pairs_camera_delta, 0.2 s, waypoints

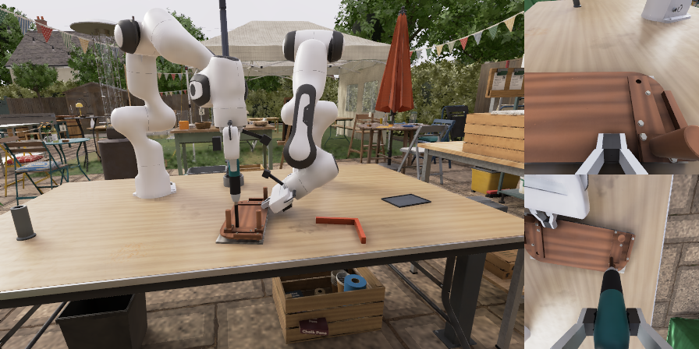R -80 -27 770, 4 97 25, 8 24 -97, 31. L 10 107 973, -83 51 22, 10 -25 96, 0. Camera 380, -3 -97 -25

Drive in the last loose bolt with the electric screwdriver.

R: position x=+0 y=+5 z=+1 rotation rx=+0.0 ry=-0.1 rz=+0.1 grip=-9 | L: position x=+0 y=+5 z=+3 rotation rx=+0.4 ry=-0.1 rz=-0.3 grip=+1
